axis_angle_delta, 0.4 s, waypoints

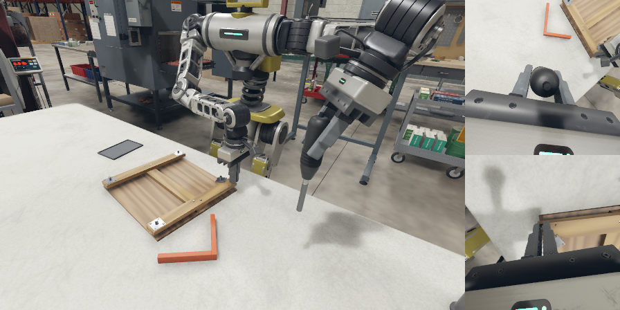R 325 172 45, -1 1 -100, 100 -3 -1, 5. L 475 426 304, 24 -35 -91, -82 -57 1, 36. Base. Camera 857 522 481, -73 -49 -48, -58 82 4

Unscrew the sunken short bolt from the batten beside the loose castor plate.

right position: -0.1 -0.1 0.0; rotation: 0.01 -0.01 1.00 37.5; gripper: 0.4
left position: 0.0 0.0 0.1; gripper: 2.5
base: 0.0 0.0 0.0
